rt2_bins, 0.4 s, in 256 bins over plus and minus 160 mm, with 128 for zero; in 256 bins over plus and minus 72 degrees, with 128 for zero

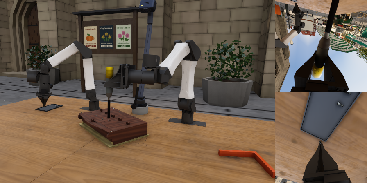R 221 -560 40, 13 -5 -99, -62 78 -12, 2. L 393 5 233, 23 -97 4, 97 23 3, 29. Camera 1119 433 368, -91 -37 -19, -38 93 1

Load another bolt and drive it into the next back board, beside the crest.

0 175 163 132 137 114 116 255 128 128 128 128 128 128 172
